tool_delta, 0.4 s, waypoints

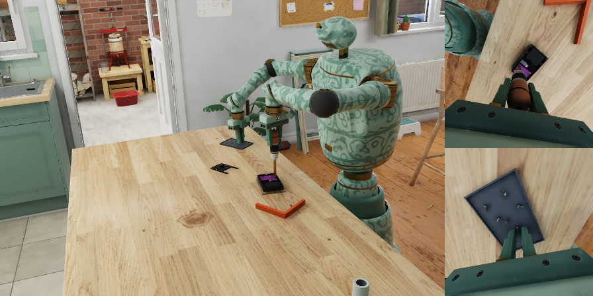R 48 784 2083, 6 100 -7, 78 -1 62, 13. L 170 625 1626, 0 100 2, -84 1 -54, 35. Base. Camera 1566, -2 37 93, 100 6 0

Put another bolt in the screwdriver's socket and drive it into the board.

R500499506500500500507 L500500502500500500465 B500500500
